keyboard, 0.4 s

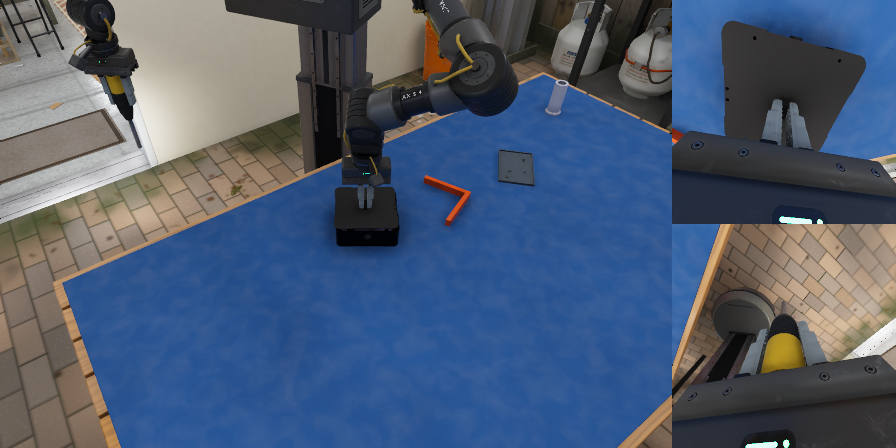R -527 602 1060, 0 100 0, -99 0 11, 36. L 56 797 891, 1 100 0, -100 1 1, 7. Base. Camera 873, -1 70 72, 100 2 0

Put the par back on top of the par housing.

R> x36 L> d2 f10 x7
